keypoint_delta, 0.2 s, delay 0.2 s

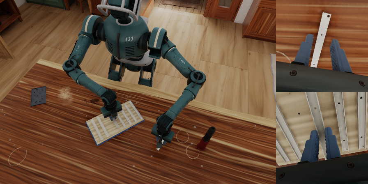R -155 1024 587, -1 100 0, 87 1 50, 13. L 123 1037 447, 1 100 0, -86 1 51, 32. Base. Camera 1072, -1 80 61, 100 1 0

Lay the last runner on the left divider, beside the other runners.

R505520495507501503496501497 L500500500 B500500500
